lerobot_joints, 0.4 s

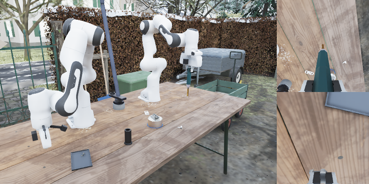R joints 15 20 -61 151 45 26 16, 298 -693 848, 0 0 -100, 98 -22 0, 7. L joints 17 -26 -9 143 -4 63 -97, 461 305 1108, 0 -1 -100, 95 -31 0, 28. Camera 1232 -954 1387, -69 66 -30, 69 72 0
{"right_j1.pos": 14.7, "right_j2.pos": 20.5, "right_j3.pos": -60.6, "right_j4.pos": 151.1, "right_j5.pos": 45.1, "right_j6.pos": 25.5, "right_j7.pos": 15.9, "right_grip.pos": 9, "left_j1.pos": 17.1, "left_j2.pos": -26.1, "left_j3.pos": -8.6, "left_j4.pos": 142.5, "left_j5.pos": -3.7, "left_j6.pos": 63.4, "left_j7.pos": -96.9, "left_grip.pos": 35}

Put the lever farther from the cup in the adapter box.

{"right_j1.pos": 29.8, "right_j2.pos": 14.9, "right_j3.pos": -64.1, "right_j4.pos": 152.2, "right_j5.pos": 34.4, "right_j6.pos": 25.0, "right_j7.pos": 18.4, "right_grip.pos": 0, "left_j1.pos": 17.1, "left_j2.pos": -26.2, "left_j3.pos": -8.6, "left_j4.pos": 142.4, "left_j5.pos": -3.7, "left_j6.pos": 63.4, "left_j7.pos": -96.9, "left_grip.pos": 0}
